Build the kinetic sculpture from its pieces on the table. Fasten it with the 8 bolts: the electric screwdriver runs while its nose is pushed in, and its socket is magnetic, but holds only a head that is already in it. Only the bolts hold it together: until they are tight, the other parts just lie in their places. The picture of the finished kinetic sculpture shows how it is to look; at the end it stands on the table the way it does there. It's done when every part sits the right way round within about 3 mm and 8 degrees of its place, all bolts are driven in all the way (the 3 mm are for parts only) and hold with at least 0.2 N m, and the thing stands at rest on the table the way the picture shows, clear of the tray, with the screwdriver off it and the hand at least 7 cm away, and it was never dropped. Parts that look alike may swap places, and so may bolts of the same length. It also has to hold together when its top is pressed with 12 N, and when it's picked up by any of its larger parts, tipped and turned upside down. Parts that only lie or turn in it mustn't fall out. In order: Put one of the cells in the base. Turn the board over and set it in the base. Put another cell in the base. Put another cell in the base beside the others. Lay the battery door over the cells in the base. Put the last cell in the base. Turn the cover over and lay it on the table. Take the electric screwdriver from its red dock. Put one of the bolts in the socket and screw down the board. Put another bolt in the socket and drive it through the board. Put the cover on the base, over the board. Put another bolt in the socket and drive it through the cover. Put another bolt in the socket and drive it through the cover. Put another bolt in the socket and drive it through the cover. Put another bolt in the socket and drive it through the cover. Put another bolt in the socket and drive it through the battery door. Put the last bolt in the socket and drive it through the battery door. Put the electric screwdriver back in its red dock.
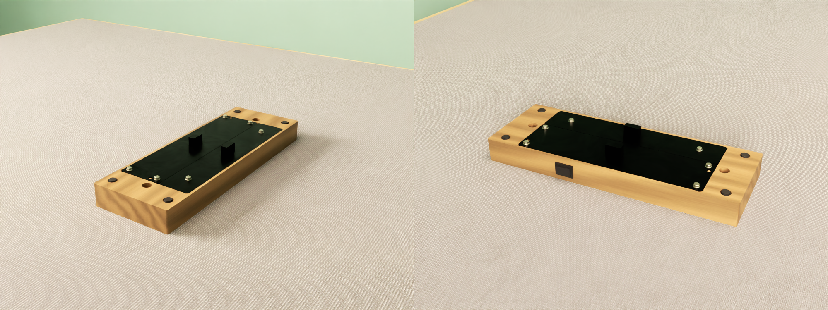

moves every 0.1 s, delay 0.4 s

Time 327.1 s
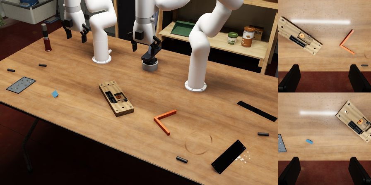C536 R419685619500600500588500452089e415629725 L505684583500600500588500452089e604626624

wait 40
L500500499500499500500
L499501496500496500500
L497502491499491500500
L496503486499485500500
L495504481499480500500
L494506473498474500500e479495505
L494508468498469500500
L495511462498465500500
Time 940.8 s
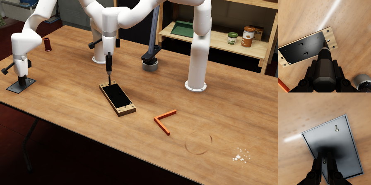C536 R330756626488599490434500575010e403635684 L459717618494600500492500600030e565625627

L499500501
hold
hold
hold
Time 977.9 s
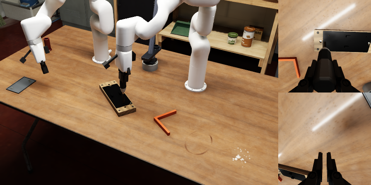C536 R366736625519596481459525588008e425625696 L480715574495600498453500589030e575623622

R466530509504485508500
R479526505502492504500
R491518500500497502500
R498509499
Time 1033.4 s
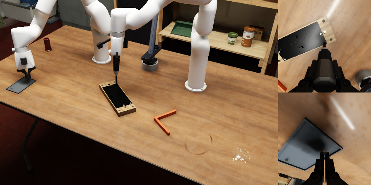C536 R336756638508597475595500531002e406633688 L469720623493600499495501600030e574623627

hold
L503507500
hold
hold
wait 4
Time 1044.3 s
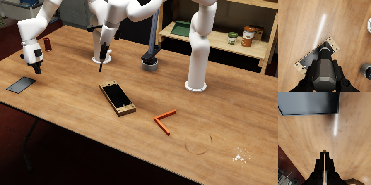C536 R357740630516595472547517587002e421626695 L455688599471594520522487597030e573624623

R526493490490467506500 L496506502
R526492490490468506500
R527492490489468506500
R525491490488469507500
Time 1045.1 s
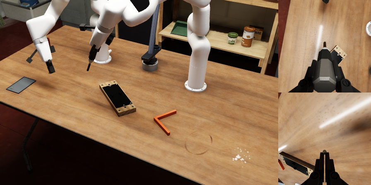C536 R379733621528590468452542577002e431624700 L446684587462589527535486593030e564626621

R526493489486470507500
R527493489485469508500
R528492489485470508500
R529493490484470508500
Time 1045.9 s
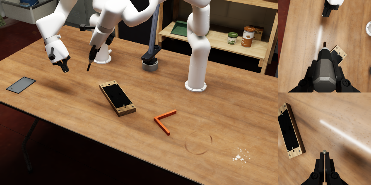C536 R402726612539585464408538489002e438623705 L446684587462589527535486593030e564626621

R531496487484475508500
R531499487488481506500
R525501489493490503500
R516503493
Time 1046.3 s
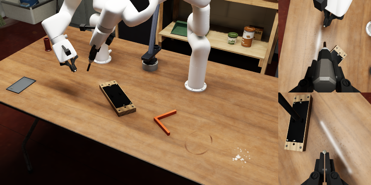C536 R414723608545581463419518444002e440623707 L446684587462589527535486593030e564626621

R506502497
R502501500500499500500
hold
hold
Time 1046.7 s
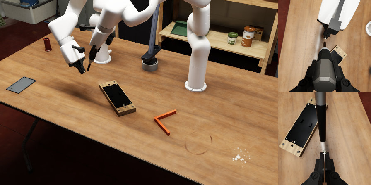C536 R426722603548579462437500422002e442623707 L446684587462589527535486593030e564626621

hold
hold
hold
hold
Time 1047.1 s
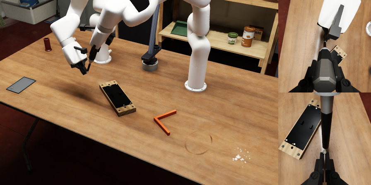C536 R428723602548579462438500422002e442623707 L446684587462589527535486593030e564626621

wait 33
L499500500
L497502501
L496503502
L497503502
R500499500 L499502502
L500502502
L500502502
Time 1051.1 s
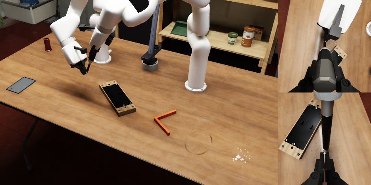C536 R428723602548579462438500422002e442623707 L445685587462589527535486593030e563626621

L499501501
hold
L500501500
L500501500501497499500
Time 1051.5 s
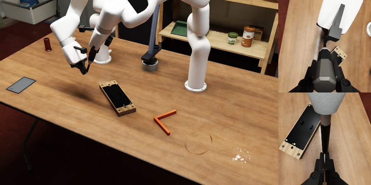C536 R428723602548579462438500422002e442623707 L445686588462589527535486593030e563626621

L501501501504490497500
L501500501506485496500
L501500501506483496500
L500499500506483495500
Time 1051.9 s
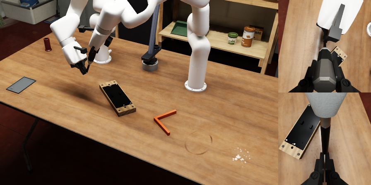C536 R428723602548579462438500422002e442623707 L444687589462589527535486593030e563626621

L500499500506483495500
L500499500507483495500
L500499501506483496500
R500500500 L500499501506483495500
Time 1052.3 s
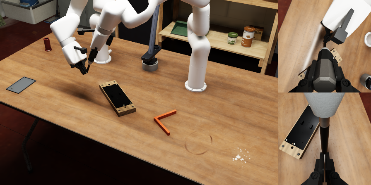C536 R428723602548579462438500422002e442623707 L445687589462589526513477597030e563626621

L500499501506483495500
L500499500506483495500
L500499501506483495500
L499499501506483495500
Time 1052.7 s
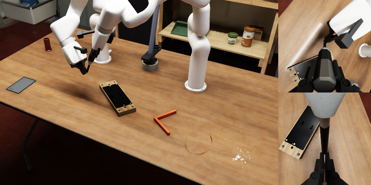C536 R428723602548579462438500422002e442623707 L445687589462589525487468594030e564626621

L499499500506483496500
L499499500507483496500
L499499500507483496500
L499498501505486496500
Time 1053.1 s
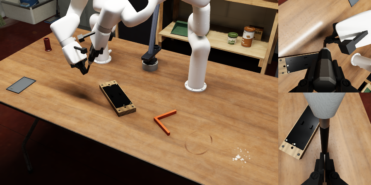C536 R428723602548579462438500422002e442623707 L445687589463590523461462584030e564625621

L500498501502493498500
L501498500
hold
hold
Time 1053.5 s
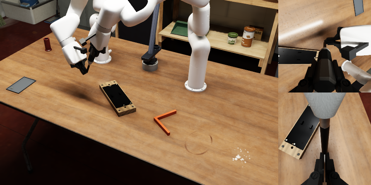C536 R427723602548579462438500422002e442623707 L444687589464590522439459568030e563626621

hold
hold
hold
hold
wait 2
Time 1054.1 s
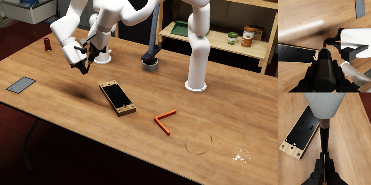C536 R428723602548579461438500422002e442623707 L444686589464591522436459565030e564626622

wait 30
L500500500
L500500500502494499500
L500501500505487497500
L499500500506483495500
L499500500506483495500
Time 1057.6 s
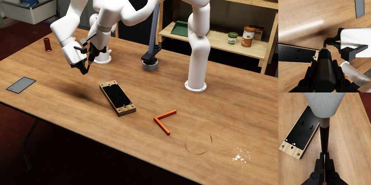C536 R428723602548579462438500422002e442623707 L445686589464591522436459565030e564626622

L499500500506483495500
L500500499506483496500
L499499500506483495500
L499499500506483495500
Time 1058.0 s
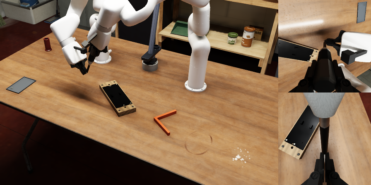C536 R428723602548579462438500422002e442623707 L444687589464591522425458552030e563626622

L499499501505483495500
L499500500506483496500
L499500500506483496500
L499500500506483495500
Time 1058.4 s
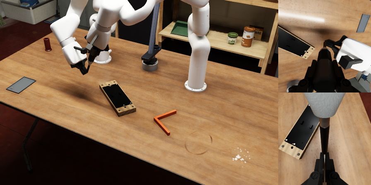C536 R428723602548579462438500422002e442623706 L444687589466591522412461528030e562626622

L499499501506483495500
L499500500506483496500
L500500500506482496500
L499499500505484495500
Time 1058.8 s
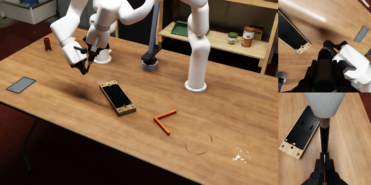C536 R428723602548579462438500422002e442623707 L444686589467592521406466502030e561626621

L500498500504489497500
hold
hold
hold
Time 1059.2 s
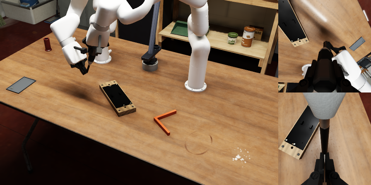C536 R428723602548579462438500422002e442623707 L444687590468592521407474474030e560626621

hold
hold
hold
hold
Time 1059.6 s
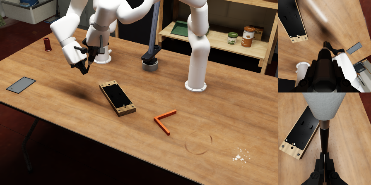C536 R428723602548579461438500422001e442623707 L444687590469593521409478465030e560627621

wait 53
R500501500500500500514 L500499500
R500501500500500500503
R500500500 L501498500
R496494502 L503493499
R490488504500501500504 L505490498499501500500
R474490508502503500500 L508494503496509500500
R460496511505505500500 L511503511492518501500
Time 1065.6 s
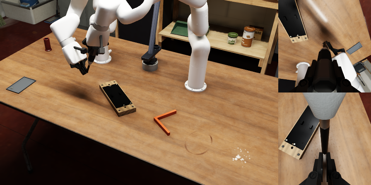C536 R428723602548579462438500422009e442623706 L444686590469593521409478465030e560627621

R449503511510511500500 L510512516489526501500
R450508510514516500500 L507514516488529501500
R447512511517520500500 L506515514488531500500
R446511510516520500500 L505515515488531500500
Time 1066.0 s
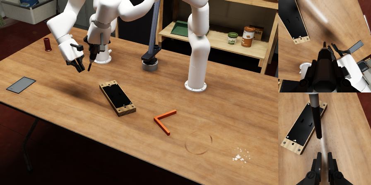C536 R420720605547580462436501424012e442623708 L447684590470593520406476474030e562626622

R445513511516521501500 L505516516488532500500
R445514511515522502500 L505516515489532499500
R445514509514522503500 L506517514490532498500
R444515508514523503500 L506516514491532498500
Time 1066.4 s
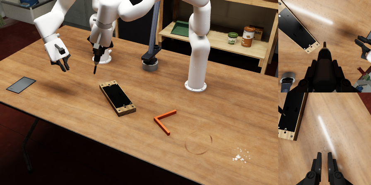C536 R399723609539586468419515443012e437623703 L450691597477596515405474520030e565625623

R446515507513523503500 L505516515491533498500
R447516508513523504500 L503516514492533497500
R447516509512523505500 L504517513492533496500
R447515508511523505500 L506518510493531496500
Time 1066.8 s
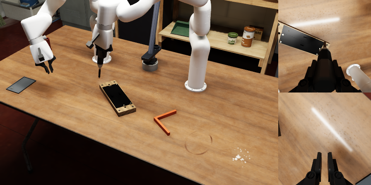C536 R375729614529593477406523475012e427625696 L452698603484598508425483564030e565625624

R445517508510524506500 L505520510495526497500
R448518508509524507500 L504523508497518497500
R450520506508524507500 L501521505498510499500
R452522504507523507500 L499515502499504500500
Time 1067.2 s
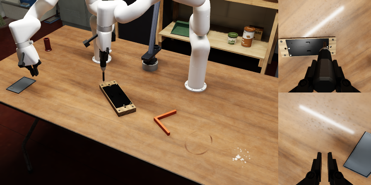C536 R352736618517598487403519513012e416629688 L454705609491600502465495593030e563625625

R456528504506518506500 L499508500
R464531504504512505500
R478528502502506503500
R490520500
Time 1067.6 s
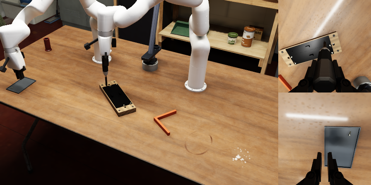C536 R330744621506600495413507548012e406635680 L455714612494600499487500599030e561626626

R498510498
hold
hold
hold
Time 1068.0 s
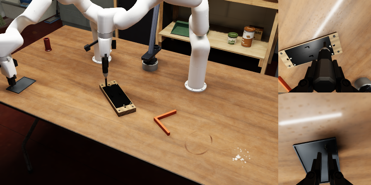C536 R317756623501600501421500561012e397645673 L455716612495600499487500599030e560626626

hold
hold
hold
hold
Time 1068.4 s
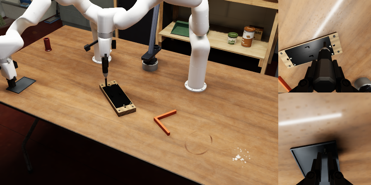C536 R317757623500600500421500561012e396646672 L455716612495600499487500599030e560626626

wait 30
L500500499
L501501499
hold
L500501499
hold
L500500500
L500500501
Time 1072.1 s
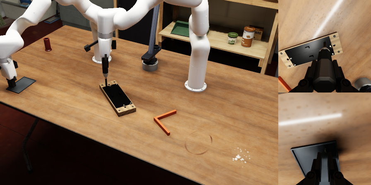C536 R317757623500600500421500561012e396646672 L455716611495600499487500599030e560626626

L500501500
L501501500
L501501499e500500504
hold
hold
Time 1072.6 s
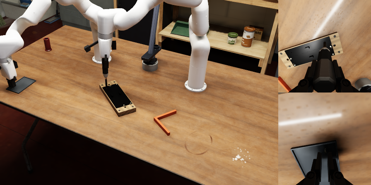C536 R317757623500600500421500561012e396646672 L455717611495600499487500599030e560626626

hold
L501501500
hold
hold
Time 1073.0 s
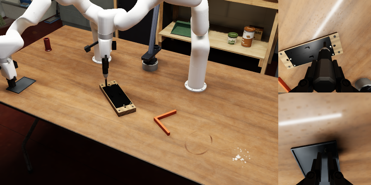C536 R317757623500600500421500561012e396646672 L455717611494600500487499599030e560626627

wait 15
L501500499
L502500499
L502500498
L500498499
L499498500
